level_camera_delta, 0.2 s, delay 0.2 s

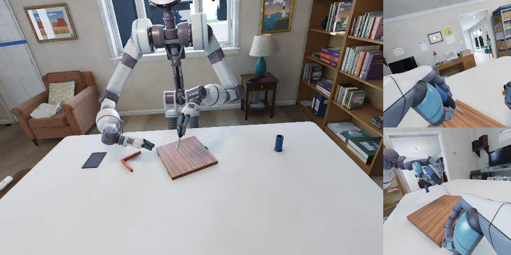R -302 705 1063, 58 68 45, 72 -17 -67, 0, tips 24 49 132, 28 65 135, 9 55 84. L -104 582 1006, -33 88 -35, 6 39 92, 21, tips 22 -36 153, 33 -80 155, 9 -76 154. Base. Camera 760, -4 49 87, 100 9 0

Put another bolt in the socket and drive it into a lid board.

R564499443518517492500t501504498i500498499m500500500 L500499500500500500485t505467488i497523492m500509496 B500500500
